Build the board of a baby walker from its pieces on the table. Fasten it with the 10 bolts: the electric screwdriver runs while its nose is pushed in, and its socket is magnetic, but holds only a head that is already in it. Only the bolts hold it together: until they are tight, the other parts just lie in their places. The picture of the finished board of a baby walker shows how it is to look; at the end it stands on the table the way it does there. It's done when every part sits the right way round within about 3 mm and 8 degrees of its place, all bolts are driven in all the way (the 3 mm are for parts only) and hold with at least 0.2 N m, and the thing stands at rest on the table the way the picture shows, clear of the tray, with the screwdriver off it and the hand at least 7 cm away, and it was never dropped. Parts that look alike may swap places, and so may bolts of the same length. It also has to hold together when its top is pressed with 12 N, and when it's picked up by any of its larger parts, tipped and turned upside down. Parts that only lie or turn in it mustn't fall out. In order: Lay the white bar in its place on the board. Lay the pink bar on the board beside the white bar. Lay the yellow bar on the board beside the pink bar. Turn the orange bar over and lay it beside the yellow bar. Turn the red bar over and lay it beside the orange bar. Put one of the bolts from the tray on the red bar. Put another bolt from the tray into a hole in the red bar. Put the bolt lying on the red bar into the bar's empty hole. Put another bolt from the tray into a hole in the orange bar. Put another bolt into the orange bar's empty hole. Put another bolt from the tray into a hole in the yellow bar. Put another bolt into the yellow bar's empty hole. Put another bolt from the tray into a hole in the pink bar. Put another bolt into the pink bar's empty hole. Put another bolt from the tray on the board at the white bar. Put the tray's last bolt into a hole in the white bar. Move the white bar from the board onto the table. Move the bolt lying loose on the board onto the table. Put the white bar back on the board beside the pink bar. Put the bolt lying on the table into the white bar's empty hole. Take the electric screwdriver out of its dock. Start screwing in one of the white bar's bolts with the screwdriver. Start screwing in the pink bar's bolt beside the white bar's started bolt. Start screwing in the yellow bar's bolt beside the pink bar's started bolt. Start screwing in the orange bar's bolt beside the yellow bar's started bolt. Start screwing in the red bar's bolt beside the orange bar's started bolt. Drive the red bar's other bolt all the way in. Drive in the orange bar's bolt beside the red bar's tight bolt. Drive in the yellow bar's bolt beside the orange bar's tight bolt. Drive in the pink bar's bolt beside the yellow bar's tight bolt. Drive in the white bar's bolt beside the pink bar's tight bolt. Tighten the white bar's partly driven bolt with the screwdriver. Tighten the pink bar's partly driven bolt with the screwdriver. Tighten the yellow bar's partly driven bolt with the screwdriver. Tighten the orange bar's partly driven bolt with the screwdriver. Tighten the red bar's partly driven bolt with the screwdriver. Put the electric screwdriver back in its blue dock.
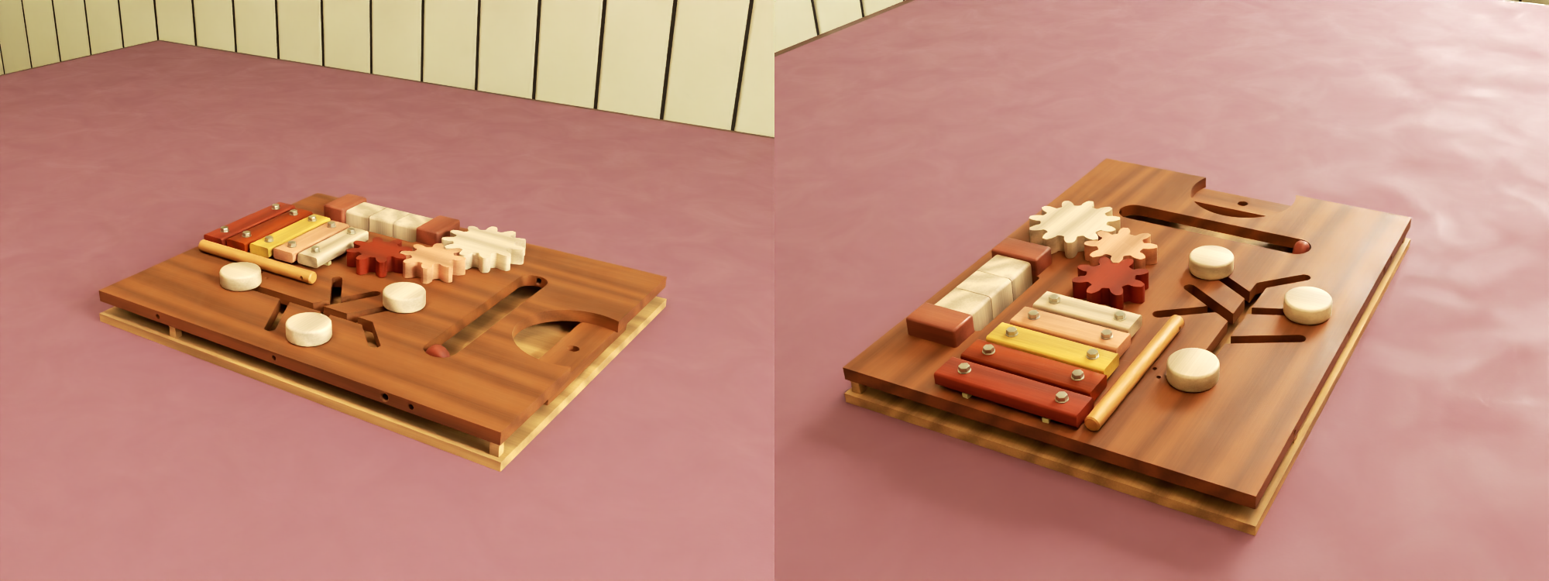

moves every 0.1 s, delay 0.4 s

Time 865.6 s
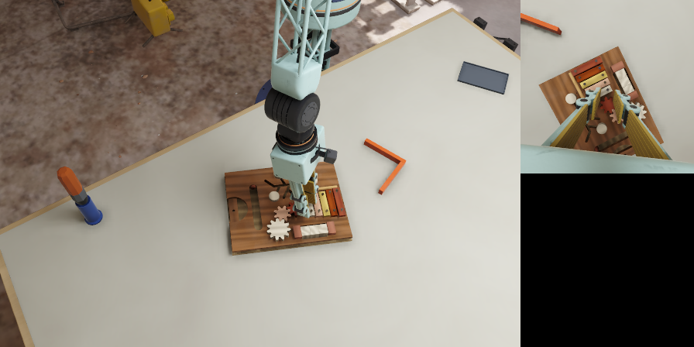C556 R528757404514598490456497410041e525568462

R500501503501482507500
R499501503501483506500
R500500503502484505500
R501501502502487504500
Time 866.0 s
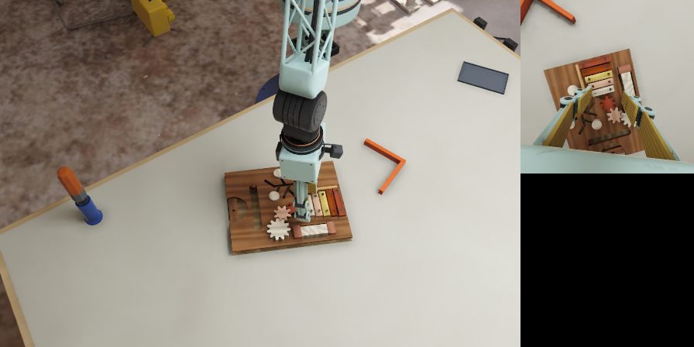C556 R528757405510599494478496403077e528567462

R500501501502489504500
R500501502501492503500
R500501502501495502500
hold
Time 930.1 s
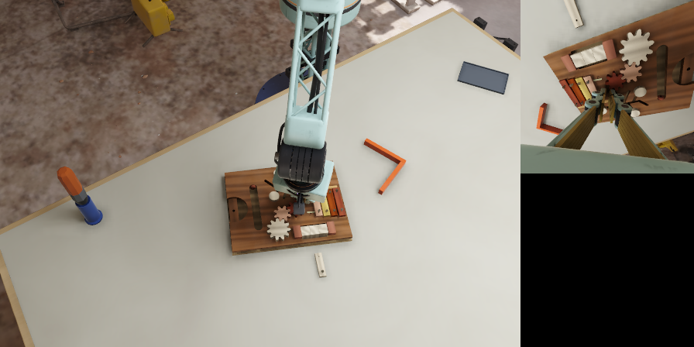C556 R527762412509594532404499529008e530587454

hold
hold
hold
hold
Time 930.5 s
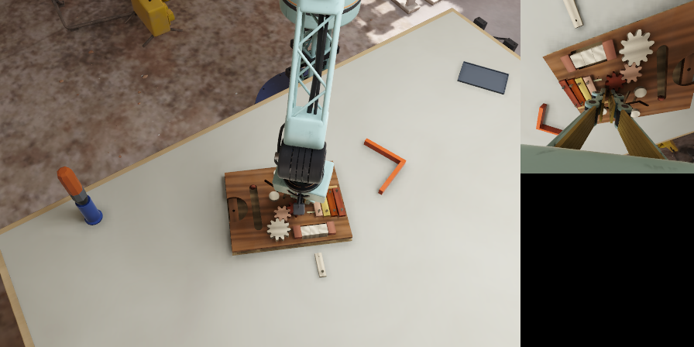C556 R527762412509594532404499529008e530587454

hold
hold
hold
hold
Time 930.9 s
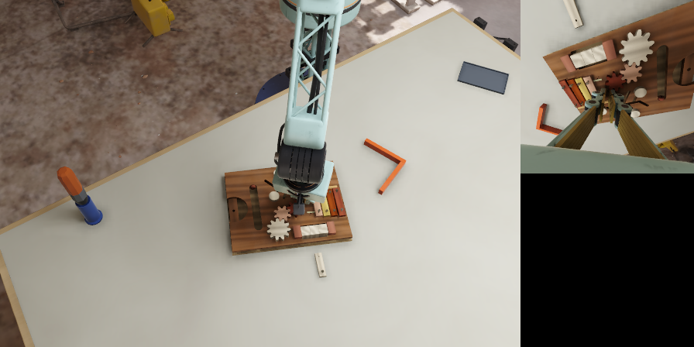C556 R527762412509594532404499529008e530587454

hold
hold
hold
hold
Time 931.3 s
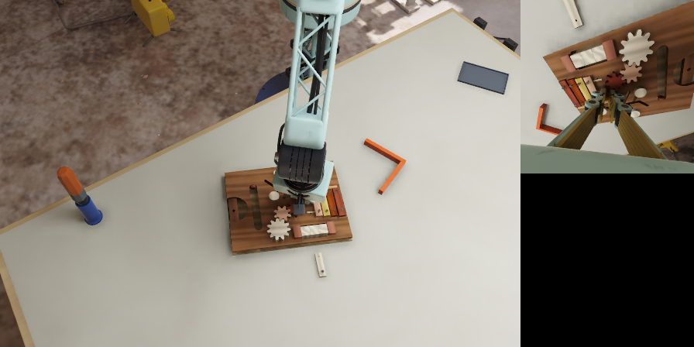C556 R527762412509594532404499529008e530587454

hold
hold
hold
hold
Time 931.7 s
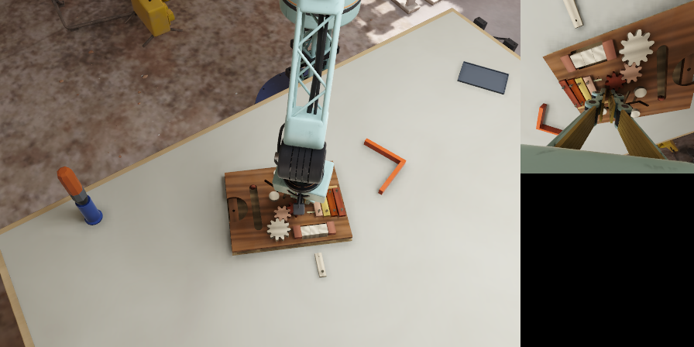C556 R527762412509594532404499529008e530587454

hold
hold
hold
hold
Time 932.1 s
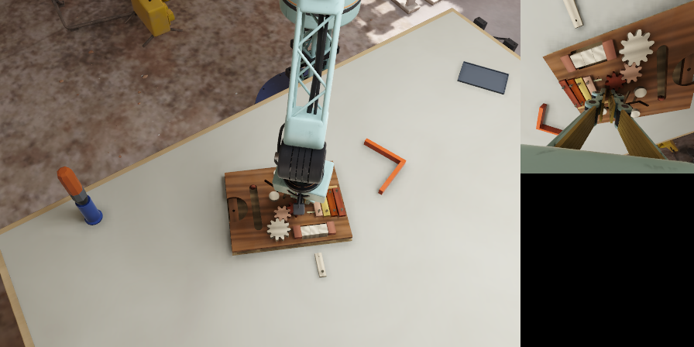C556 R527762412509594532404499529008e530587454

hold
hold
hold
hold
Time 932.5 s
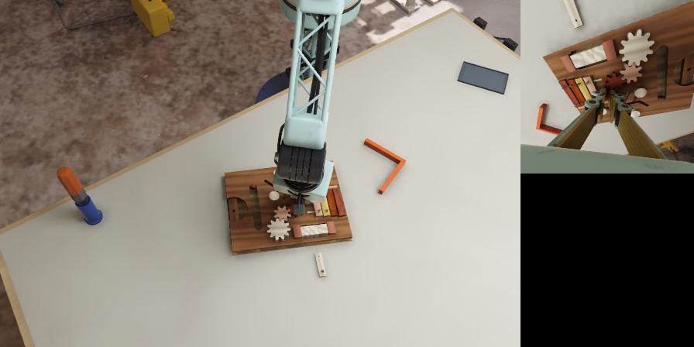C556 R527762412509594532404499529008e530587454

hold
hold
hold
hold
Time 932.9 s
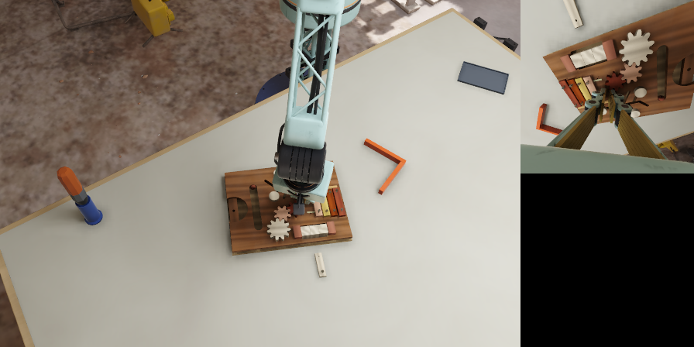C556 R527762412509594532404499529008e530587454

hold
hold
hold
hold
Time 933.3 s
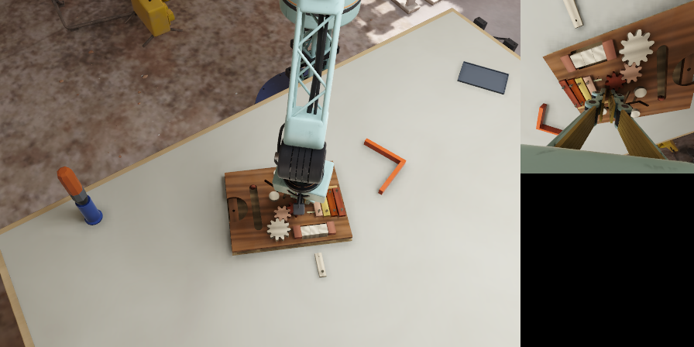C556 R527762412509594532404499529008e530587454

hold
hold
hold
hold
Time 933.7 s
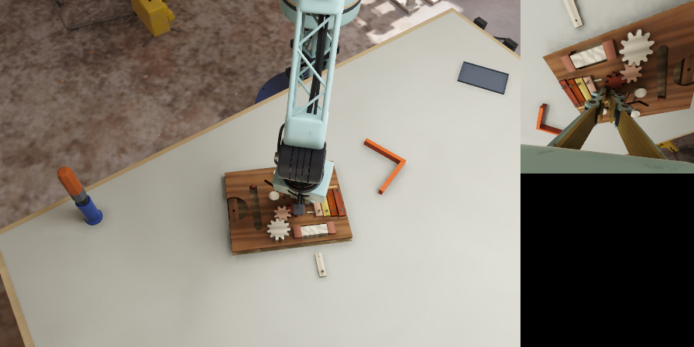C556 R527762412509594532404499529008e530587454

hold
hold
hold
hold
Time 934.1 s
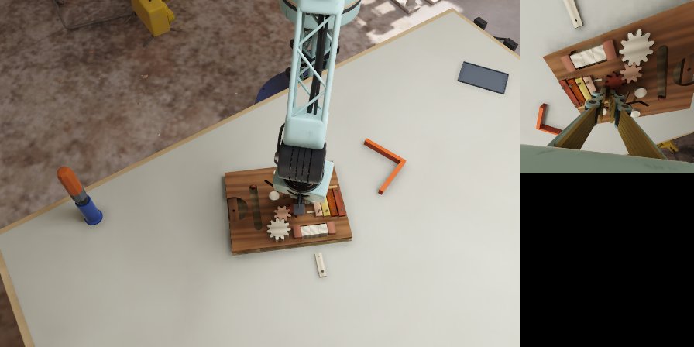C556 R527762412509594532404499529008e530587454

hold
hold
hold
hold
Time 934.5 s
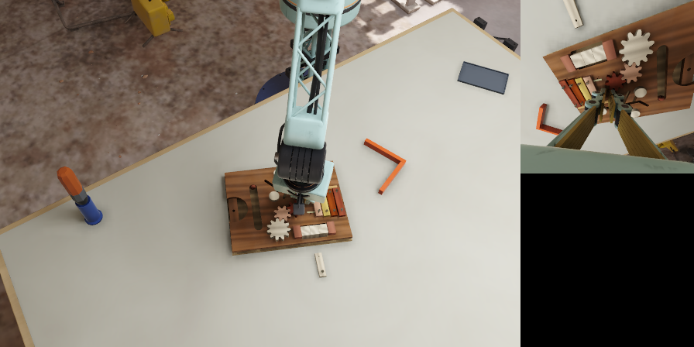C556 R527762412509594532404499529008e530587454

hold
hold
hold
hold
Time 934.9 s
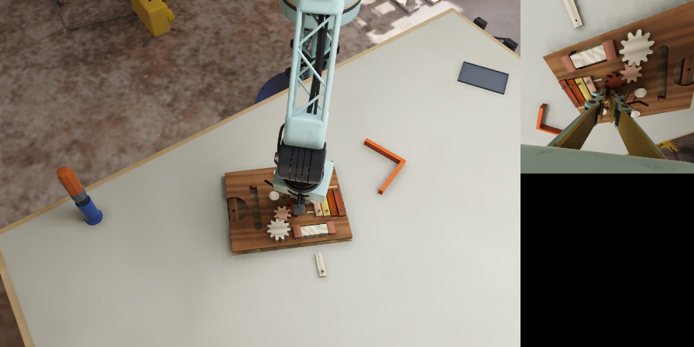C556 R527762412509594532404499529008e530587454

hold
hold
hold
hold
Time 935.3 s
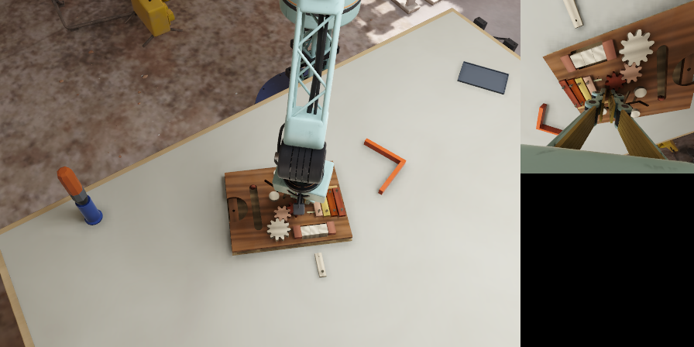C556 R527762412509594532404499529008e530587454

hold
hold
hold
hold
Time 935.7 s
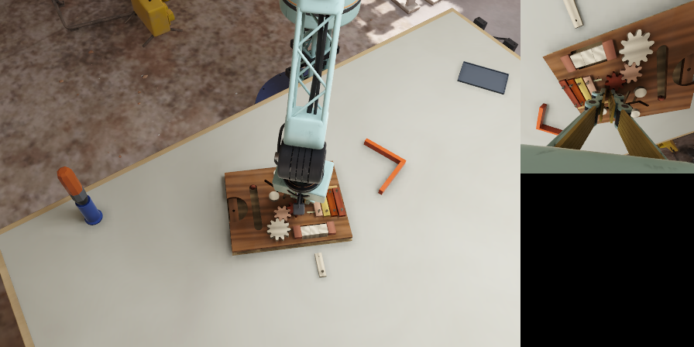C556 R527762412509594532404499529008e530587454

R500501500500500500495
hold
hold
hold
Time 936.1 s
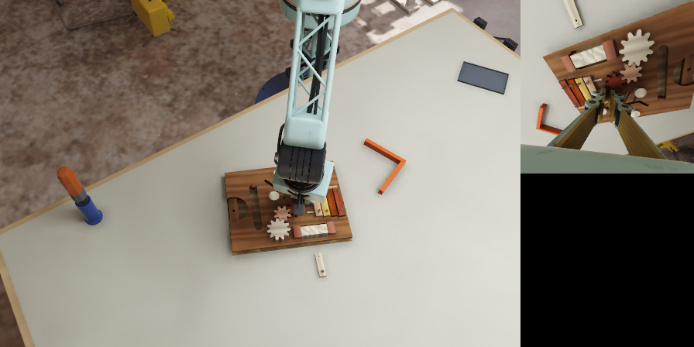C556 R527762412509594532404499529008e530587454

hold
hold
hold
hold
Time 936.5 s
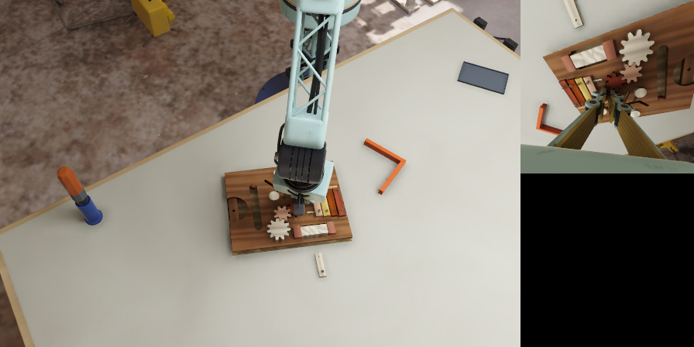C556 R527762412509594532404499530006e530587454

hold
hold
hold
hold
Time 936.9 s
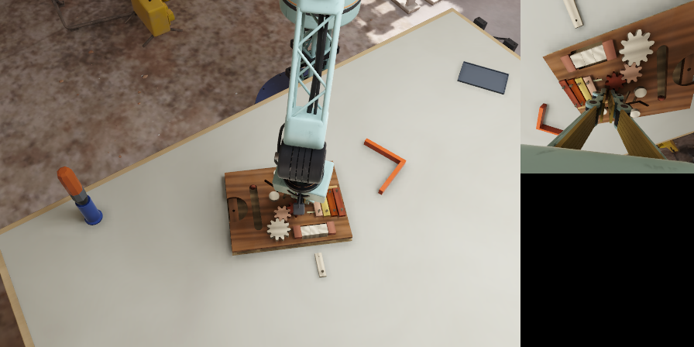C556 R527762412509594532404499529006e530587454

hold
hold
hold
hold
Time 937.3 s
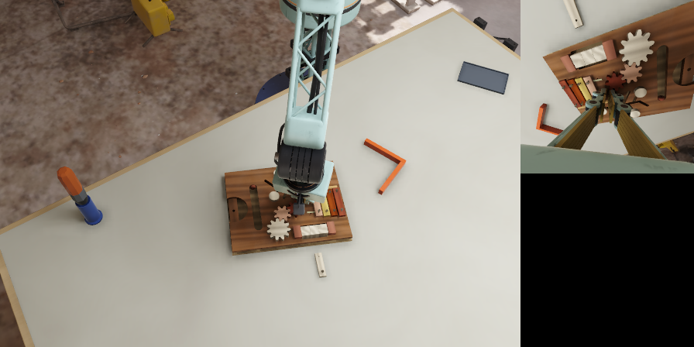C556 R527762412509594532404499529006e530587454

hold
R500500500
R500498501
R500496501
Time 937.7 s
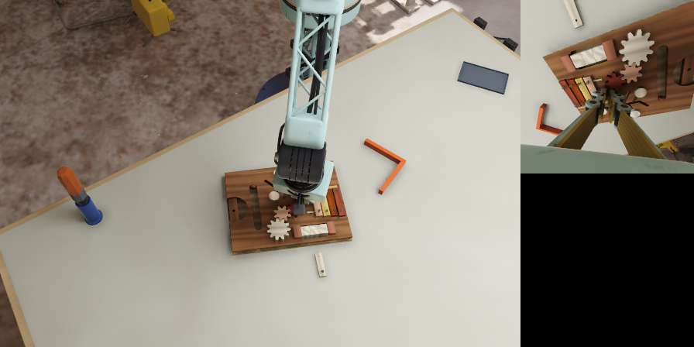C556 R527762412509594532404499529006e530587454

R500494501
R500493500
R500491500
R500489500
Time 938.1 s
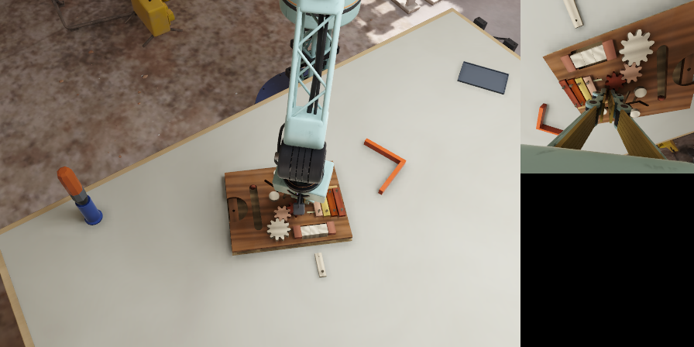C556 R527762412509594532404499529006e530587454

R500490500
R500492500
R500495500
hold
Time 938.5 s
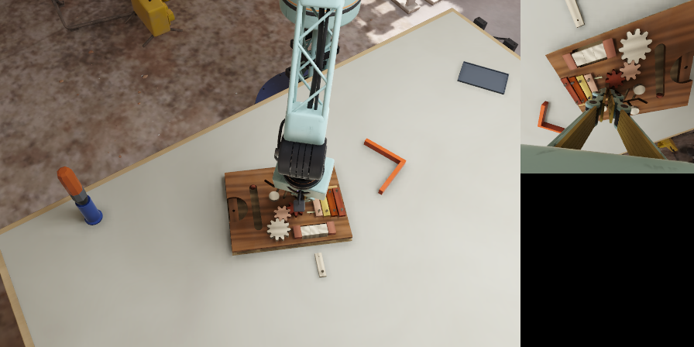C556 R527759412509594532404499529006e530585454

R500499500
hold
hold
hold
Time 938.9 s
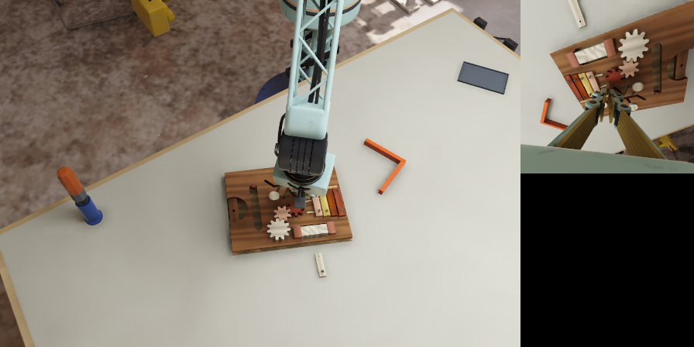C556 R527756412509594532404499529006e530582455

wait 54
R500499500
R502493498500498500500
R504485496499497500500
R508482491498492499500
R510484487496487498500
R511491486496483498500
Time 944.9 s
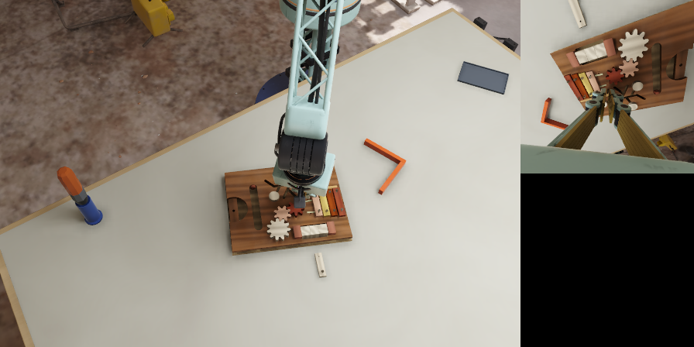C556 R527755412509594532404499529006e530582455

R511494487496482498500
R510496488495482498500
R510496488495482498500
R509497489495482498500
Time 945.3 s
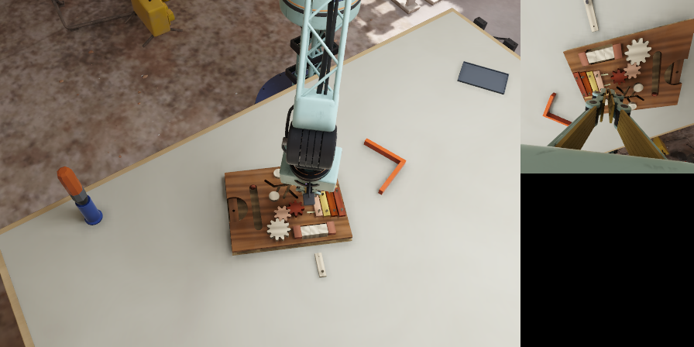C556 R529750409507595530402501522006e534577457

R510498488495482499500
R510499488496481499500
R511498488496481500500
R510498488496481500500
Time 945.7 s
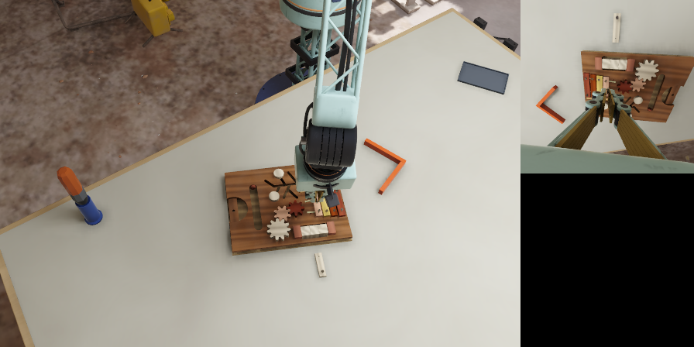C556 R534747404502597525400504492006e539574457

R510498489496482500500
R510499488496482500500
R510500488497481500500
R510500487497481501500
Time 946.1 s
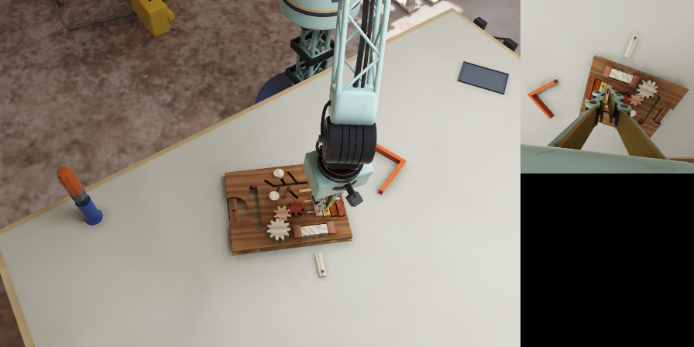C556 R538746399498598520405505469006e545573457

R510500488497481501500
R510501488497481501500
R510501488497481501500
R510502488498481502500
